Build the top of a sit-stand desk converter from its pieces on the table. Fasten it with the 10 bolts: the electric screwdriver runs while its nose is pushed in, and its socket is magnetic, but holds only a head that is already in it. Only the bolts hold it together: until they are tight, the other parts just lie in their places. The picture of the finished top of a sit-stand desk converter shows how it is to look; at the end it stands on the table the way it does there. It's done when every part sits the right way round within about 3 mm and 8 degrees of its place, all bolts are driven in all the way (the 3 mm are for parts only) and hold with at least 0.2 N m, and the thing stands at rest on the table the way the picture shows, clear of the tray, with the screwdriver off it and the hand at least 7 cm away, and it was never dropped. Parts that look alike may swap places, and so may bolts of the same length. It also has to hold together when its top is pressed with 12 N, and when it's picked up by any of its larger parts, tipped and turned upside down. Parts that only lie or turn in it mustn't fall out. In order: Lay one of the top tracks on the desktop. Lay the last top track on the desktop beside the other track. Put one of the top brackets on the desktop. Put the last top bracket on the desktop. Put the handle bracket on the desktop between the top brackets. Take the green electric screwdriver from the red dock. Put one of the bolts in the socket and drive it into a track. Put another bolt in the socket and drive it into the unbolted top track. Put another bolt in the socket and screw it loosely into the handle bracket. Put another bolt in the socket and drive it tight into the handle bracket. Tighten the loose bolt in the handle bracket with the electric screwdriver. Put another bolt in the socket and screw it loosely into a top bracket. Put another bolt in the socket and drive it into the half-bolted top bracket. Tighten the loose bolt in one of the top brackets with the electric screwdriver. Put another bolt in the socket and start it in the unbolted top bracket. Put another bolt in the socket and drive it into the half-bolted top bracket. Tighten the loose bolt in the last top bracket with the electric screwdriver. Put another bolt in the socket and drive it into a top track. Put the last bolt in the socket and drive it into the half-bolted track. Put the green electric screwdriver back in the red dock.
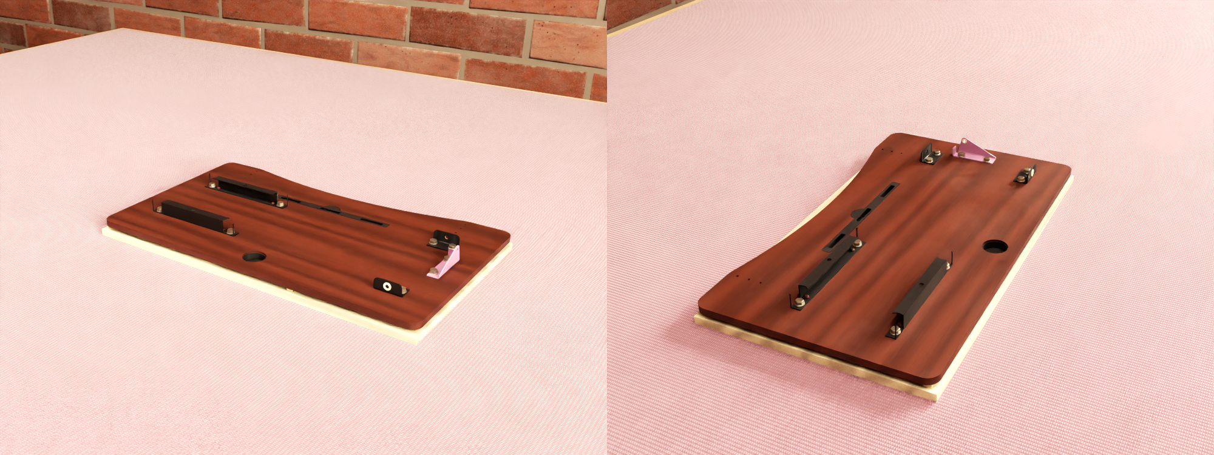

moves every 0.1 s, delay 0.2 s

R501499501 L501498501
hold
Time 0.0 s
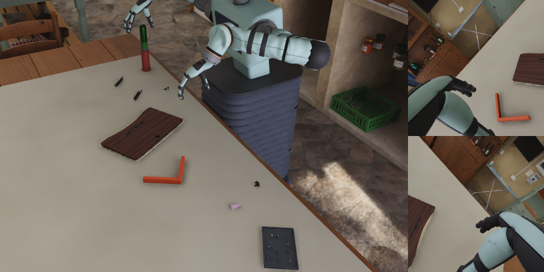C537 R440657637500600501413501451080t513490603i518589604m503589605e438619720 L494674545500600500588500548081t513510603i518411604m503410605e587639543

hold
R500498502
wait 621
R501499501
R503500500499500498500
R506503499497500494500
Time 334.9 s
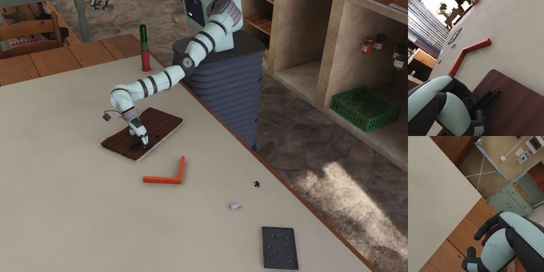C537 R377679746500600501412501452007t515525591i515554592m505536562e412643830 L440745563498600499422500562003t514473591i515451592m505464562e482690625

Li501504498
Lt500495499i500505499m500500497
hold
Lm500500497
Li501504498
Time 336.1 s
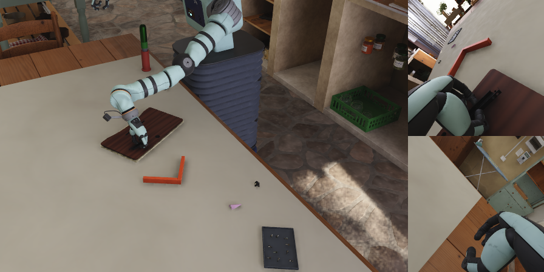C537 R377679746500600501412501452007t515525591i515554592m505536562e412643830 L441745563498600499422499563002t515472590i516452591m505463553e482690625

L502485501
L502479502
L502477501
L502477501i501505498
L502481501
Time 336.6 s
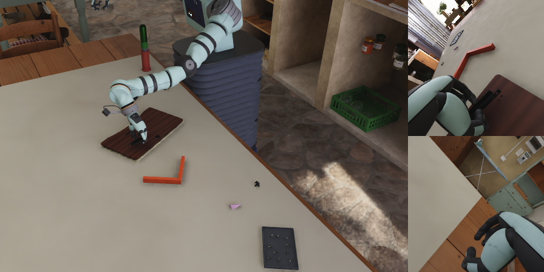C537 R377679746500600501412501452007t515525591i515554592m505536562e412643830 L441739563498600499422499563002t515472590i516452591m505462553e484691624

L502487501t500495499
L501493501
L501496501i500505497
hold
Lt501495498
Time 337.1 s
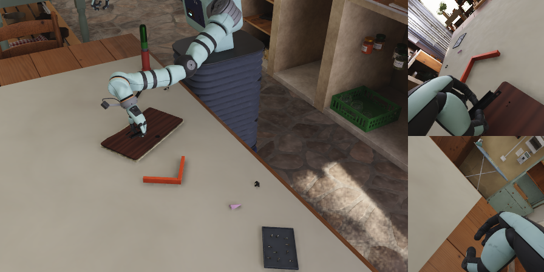C537 R377679746500600501412501452007t515525591i515554592m505536562e412643830 L441732563498600499422499563002t515472590i516452592m505462553e484690624

hold
hold
hold
hold
hold
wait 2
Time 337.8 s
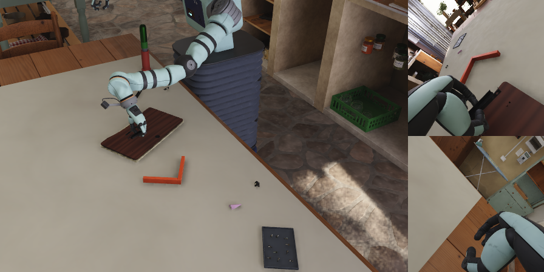C537 R377679746500600501412501452007t515525591i515554592m505536562e412643830 L441732563498600499422499563002t515472590i515452591m505462553e484690624

hold
hold
hold
hold
hold
hold
hold
hold
hold
Li501506497
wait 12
Lt500496499
hold
hold
hold
hold
hold
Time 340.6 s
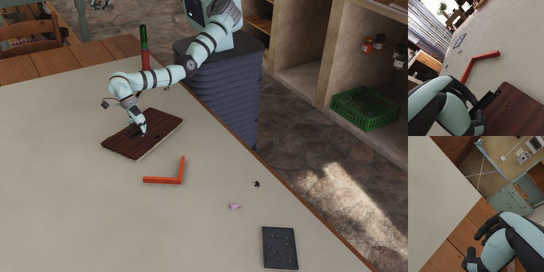C537 R377679746500600501412501452007t515525591i515554592m505536562e412643830 L441732563498600499422499563002t515473591i515453591m505462553e484690624

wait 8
R502499498500499499500t499498500i499502500 L501498503499501500500
R503501493500499497500 L501498506499503500500
R504505486500499494500 L499498511498506501500
R505510477500498491500t500499500 L497498517497509502500
R507513469500496488500 L496498522495512502500
R509515463500496486500 L496498526494515502500e520525507
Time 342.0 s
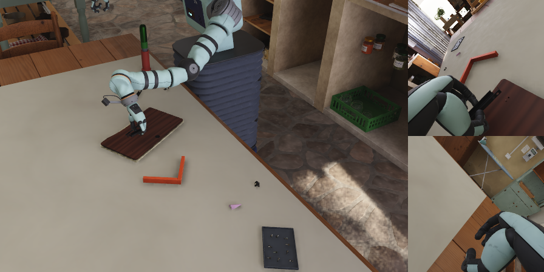C537 R378681741507600501414507450010t514523591i514556592m505536562e409645827 L440732566497600496427500568002t515473591i515453591m505462553e486695625

R510516459500496485500 L496497529494517502500
R510517458500496484500 L496497529495517502500
R510517459499496484500 L495497528495516502500
R510518459498496485500 L495497528494516501500
R509518459498496485500 L495497529493517501500e517507498
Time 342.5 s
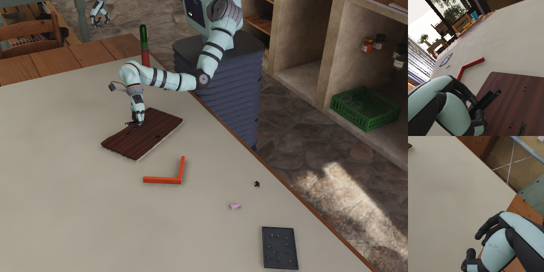C537 R383690720536593504424532444010t514523591i514556592m505536562e397654807 L437731581490599487450507586002t515473591i515453591m505462553e497709629

R509518460498497484500 L495498529493517501500
R509518460498497484500 L495498528493516500500
R509518460498497485500 L495497528492516500500
R509518460497497485500 L494497529492516500500e510498494
R509519460497497484500 L495497529492516499500
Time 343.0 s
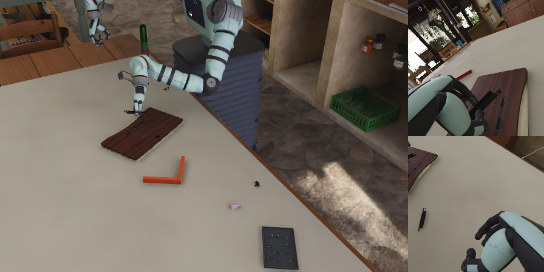C537 R389701697563578506441552438010t514523591i514556592m505536562e393664783 L433730596483596477478519596002t515473591i515453591m505462553e507714630

R510519462497498485500 L495497528492516499500
R512519467497499488500 L495497527492516499500
R515518476498499491500 L495497528492515498500e502493493
R518516485498500494500 L494496529491515498500
R518513493498500497500 L494496529491515498500
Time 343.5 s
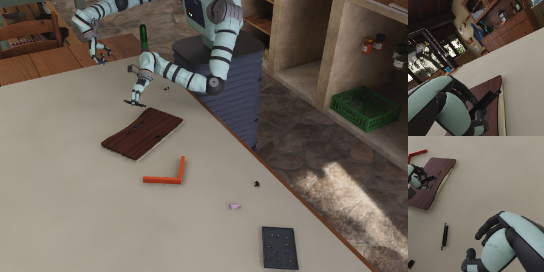C537 R396711676581558508461564433010t514523591i514556592m505536562e398673759 L430729612476592468508535593002t515473591i515453591m505462553e513713627

R518511499 L494497529491515498500
R515509502 L494498529490515497500
R510505502 L494497529490515497500e492492494
R506502501 L494497528490515497500
R503500501 L494498528490514496500
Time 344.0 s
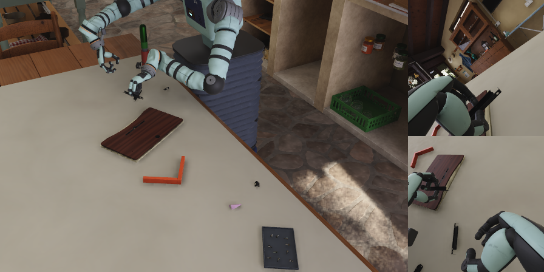C537 R405718673584554507464564432010t514523591i514556592m505536562e400679756 L426728627470586458535551579002t515473591i515453591m505462553e512711625

L494497528490514496500e487493498
L495496528490514496500t500495498
L495497528490513496500
L495497528489513496500e483491500
L495497528489513495500t501495498
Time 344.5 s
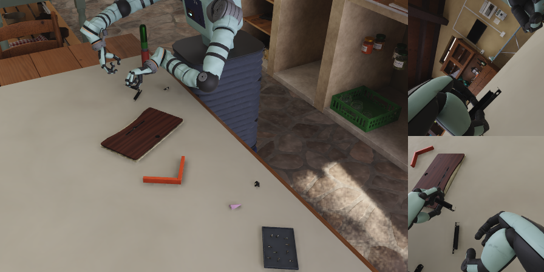C537 R405719673584554507464564432010t514523591i514556592m505536562e400680757 L422727642464579451558561555002t515473591i515453591m505462553e506707624

L494497529489513495500
L494497529489513495500
L494497528488512494500e479491504
L494497528488512494500
L495497528488512494500
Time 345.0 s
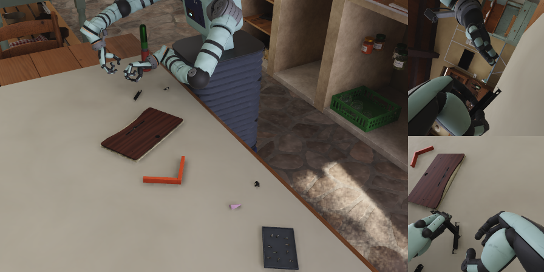C537 R405719673584554507464564432010t514523591i514556592m505536562e400680757 L419726658458571443573563524002t515473591i515453591m505462553e497704625

L495497529488511493500
L495497529488510493500e477491510
L494498526488510493500
L493500521489509494500
L492502514492508495500
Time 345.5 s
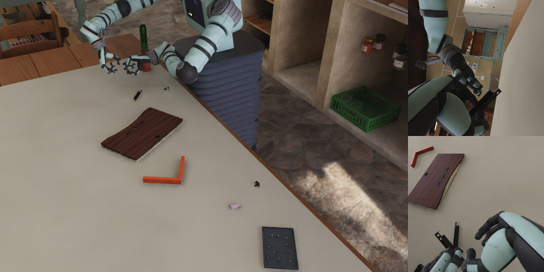C537 R405719673584554507464564432010t514523591i514556592m505536562e400680757 L415725673453562437583556493002t515473591i515453591m505462553e485701630

L492503507494506497500
L494504501497503498500
L496504497499501499500
L498502496
L500500498
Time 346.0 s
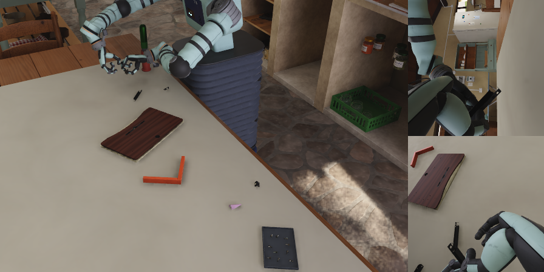C537 R405719673584554507464564432010t514523591i514556592m505536562e400680757 L411727678451557434585548478002t515473591i515453591m505462553e478696633

hold
hold
hold
hold
hold
Li501505497
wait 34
Lt500494497
R502499501
R504500501
R507502501501500501500 Lt500495498
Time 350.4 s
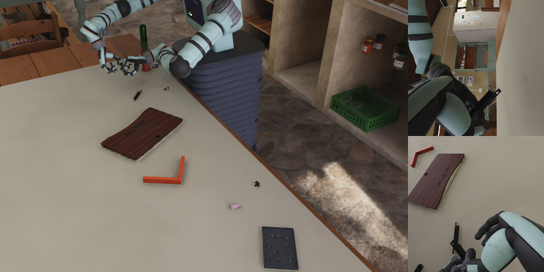C537 R405719673584554507464564432010t514523591i514556592m505536562e400680757 L410728677451557434585548478002t515473591i516453591m505462553e478695633

R510504501501500502500
R511504501501500502500
R512504501501500502500
R512505501501500502500
R510504501
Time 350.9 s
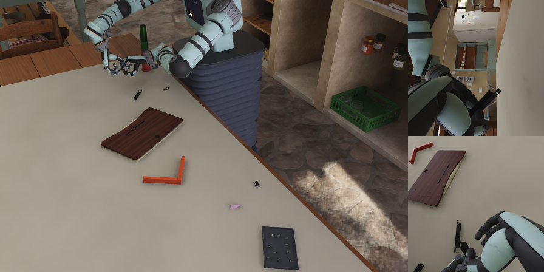C537 R409721673582556508463564433010t514523591i514556592m505536562e400681758 L410728677451557434585548478002t515472590i515453591m505462553e478695633

R508503501
R507502501
R505502501
R504501500
hold
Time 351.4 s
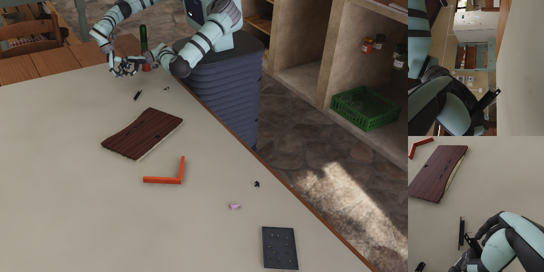C537 R414724674581557508462564434010t514523591i514556592m505536562e401683759 L410728677451557434585548478002t515472590i515453591m505462553e478695633

R502499501
hold
hold
hold
hold
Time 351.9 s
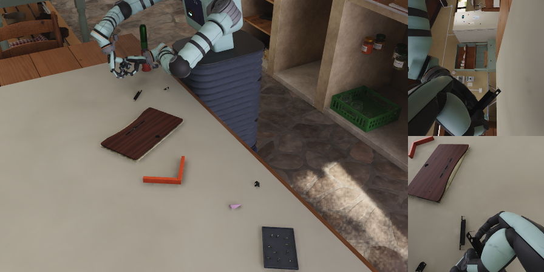C537 R415724674582557508462564434010t514523591i514556592m505536562e401683759 L410728677451557434585548478002t515472590i515453591m505462553e478695633

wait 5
R500497501
R499496501
R500497500
hold
hold
hold
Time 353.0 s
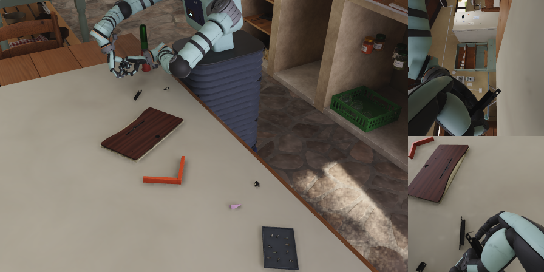C537 R414724673582557508462564434010t514523591i514556592m505536562e401683759 L410728677451557434585548478002t515472590i515453591m505462553e478695633

Rt500504500i500496500
Rt501505500i501495500
Rt500505500i501495500
Ri501495500
Ri501495500
Ri500495500
Rt500502500i500495500
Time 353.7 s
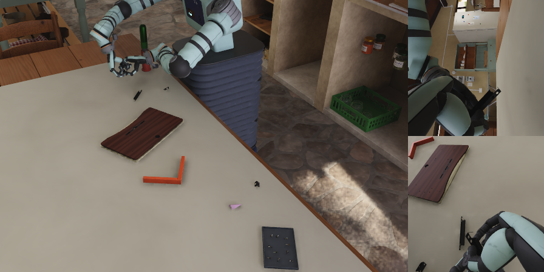C537 R414724673582557508462564434003t515528591i515550592m505536562e401683759 L410728677451557434585548478002t515472590i515453591m505462553e478695633

Rt500504500i500495499
Ri500499500
Rt500501498i500497498m500500499
Rt501502497i501496497m500500498
Rm500500497
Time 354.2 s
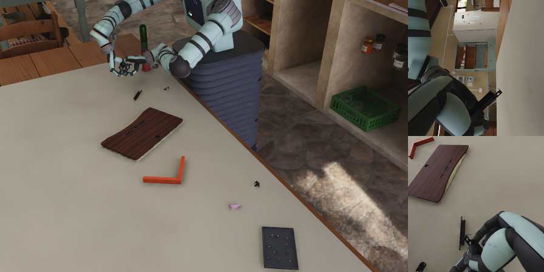C537 R414724673582557508462564434000t514530592i515546593m505536562e401683759 L410728677451557434585548478002t515472590i516453591m505462553e478695633

Rt501504498i501496498m500500497
Rt500504499m500500497 Lt501495498
hold
Rm500500498
hold
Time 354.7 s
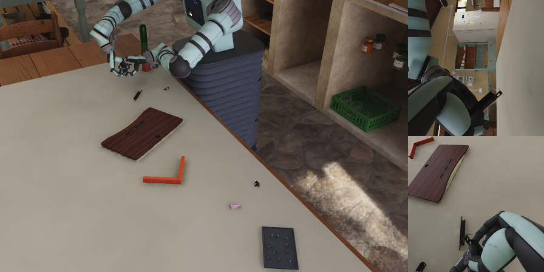C537 R414724673582557508462564434000t515529590i516545592m506536559e401683759 L410728677451557434585548478002t514472590i516453591m505462553e478695633

Lt501496499i501504498
Lt500498499i500502499
Lt500501500i500499500
hold
Lt500502500i500498500
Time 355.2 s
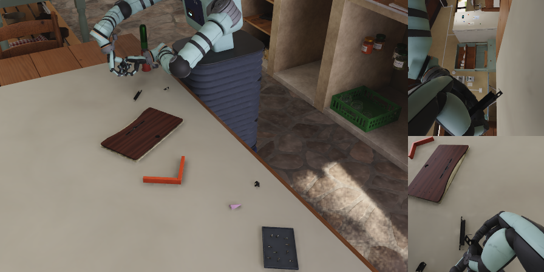C537 R414724673582557508462564434000t515529591i516545592m506536557e401683759 L410728677451557434585548478003t515473591i515453591m505462553e478695633

Lt500502500i500498500
Lt500505500i499495500
Li499494500m500501504
Lt500501500m500502506
Lm500501506
Lm500500505
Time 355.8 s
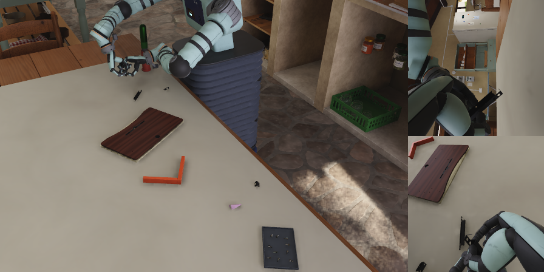C537 R414724673582557508462564434000t514529591i516545592m506536557e401683759 L410728677451557434585548478010t514478591i515447591m505463554e478695633

Lm500499504
Rt501504498
hold
hold
hold
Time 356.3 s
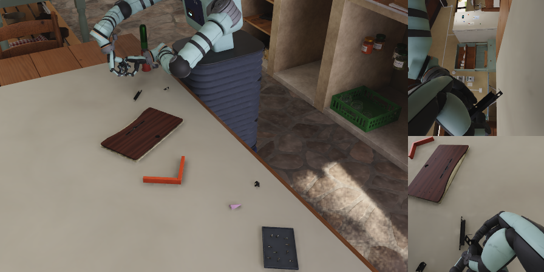C537 R414724673582557508462564434000t515529591i516545592m506536557e401683759 L410728677451557434585548478010t514477591i514445592m505463562e478695633

hold
L502497502
L503496504
L506493507
L508490510e498502504
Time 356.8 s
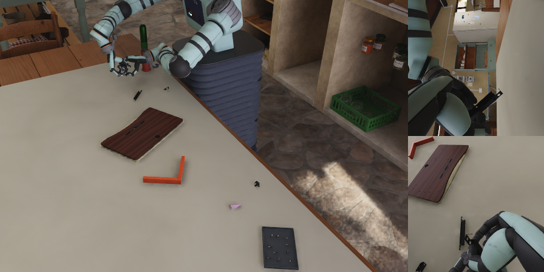C537 R414724673582557508462564434000t515529591i516545592m506536557e401683759 L411727677451557434585548478010t514477591i514445592m505463562e478695633

L510488513
L511487515
L510488514
L509489511
L507491509
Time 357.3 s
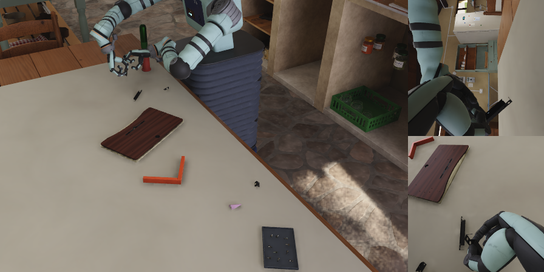C537 R414724673582557508462564434000t515529591i516545592m506536557e401683759 L415722684451557434585548478010t514477591i514445592m505463562e478699636

L505494506
hold
hold
hold
hold
L501498501
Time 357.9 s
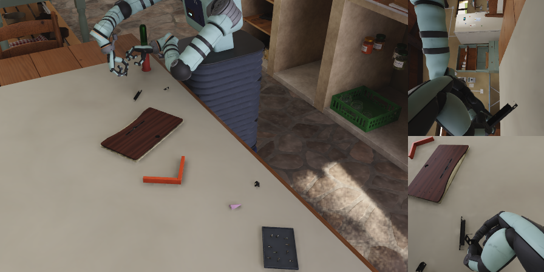C537 R414724673582557508462564434000t515529591i516545592m506536557e401683759 L418719687451557434585548477010t514477591i514445592m505463562e478702639

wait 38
R501496501
R501491501
R501484500
R501475500
R501467500
R501462501
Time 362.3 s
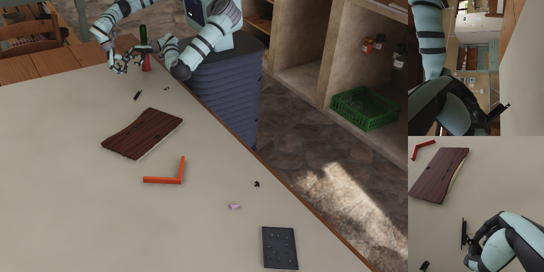C537 R414719673581557508462564434000t515529591i516545592m506536557e400681759 L418719687451557434585548477010t514477591i514445592m505463562e478702639

R502459501
R502458501
R501458500
R501458500
R501460501
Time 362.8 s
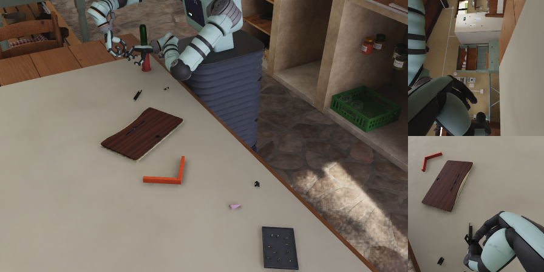C537 R414698674581558508461564434000t515529591i516545592m506536557e397669760 L418719687451557434585548477010t514477591i514445592m505463562e478702639

R501465501
R500472500
R501481500
R501489500
hold
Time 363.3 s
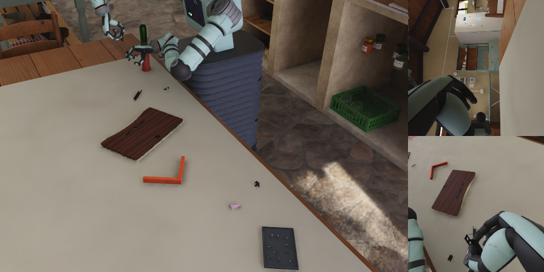C537 R414680674581558508461564434000t515529591i516545592m506536557e396657758 L418719687451557434585548477010t514477591i514445592m505463562e478702639

hold
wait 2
B500501500
B500506500
B500514500
R503498498 B500523500
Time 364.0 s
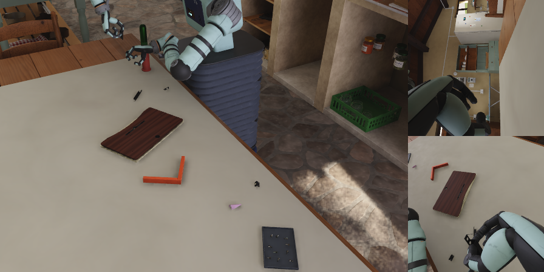C537 R414679673582557508462564434000t515529591i516545592m506536557e396656758 L418719687451557434585548477010t514477591i514445592m505463562e478702639

B500532500
B499540500
B499547500
B500553500
Ri500497499 B500558500
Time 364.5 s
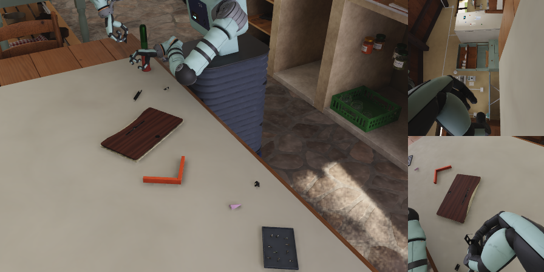C537 R421678661582557508462564434000t515529591i516545592m506536557e403655745 L425719674451557434585548477010t514477591i514445592m505463562e486702626

B499562501
B499566501
Rm500501500 B499568500
B499568500
B500567500
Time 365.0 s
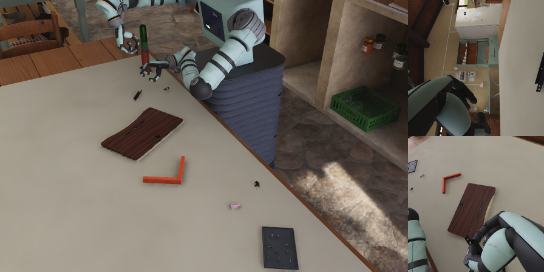C537 R437678632582557509462564434000t515529591i516545592m506536557e419655717 L441719646451557434585548478010t514477591i514445592m505463562e502702597

B500566500
B499563501
B499559501
B500553500
B500547500
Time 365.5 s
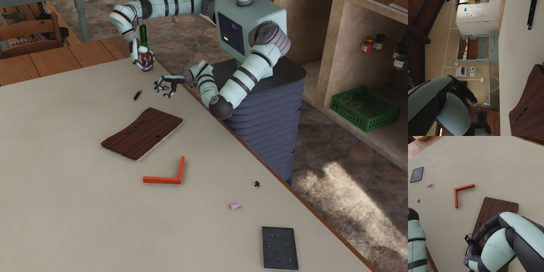C537 R456679599581557509462564434000t515529591i516545592m506537557e437655684 L459719613451557434585548478010t514477591i514445592m505463562e520702565

B499540500
B499533500
B500524500
B500515500
B500507500
